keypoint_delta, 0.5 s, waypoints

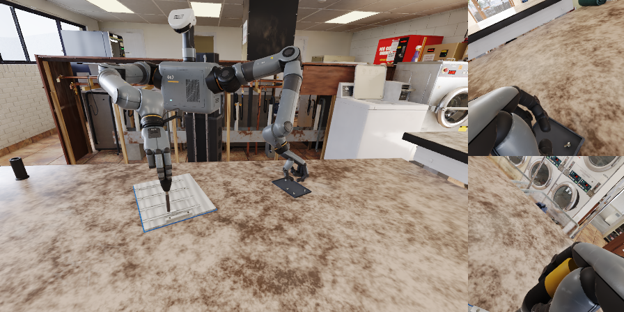R -201 298 582, 3 100 -3, 33 -4 -94, 27, tips 17 27 123, 26 70 125, 6 70 124, -14 42 56. L 263 436 789, -4 97 -26, -100 -4 0, 1, tips 17 -34 108, 25 -59 109, 6 -44 75, -13 -40 67. Base. Camera 1245, 1 38 92, 100 -2 0

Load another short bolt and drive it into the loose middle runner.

R501499501504500485494501514t504533487i500484495m499484494r500500500 L488502588523502496530501511t500500500i501500500r500500500 B500500500
